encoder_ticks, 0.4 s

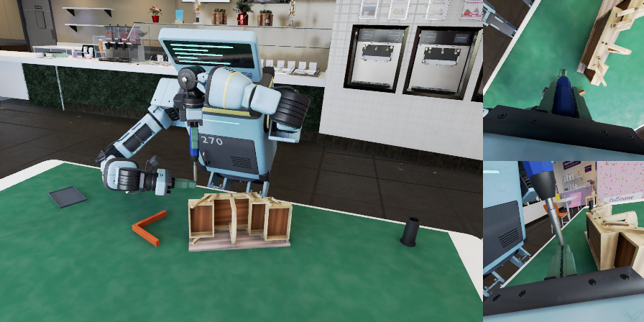R joints 76 34 -55 102 130 -69 106, 389 -9 894, -50 85 -16, 86 50 0, 2. L joints 139 14 -78 105 112 -100 35, 384 0 1043, 0 0 -100, 87 48 0, 29. Torso joints 347. Base. Camera 1278 437 1386, -89 -27 -38, -31 95 3
2911,2434,1418,3214,3531,1260,3254,2,3634,2202,1159,3248,3321,910,2443,29,347,0,0,2048

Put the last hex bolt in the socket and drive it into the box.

2915,2434,1421,3218,3534,1261,3259,0,3667,2204,1134,3249,3341,933,2596,0,343,0,0,2048
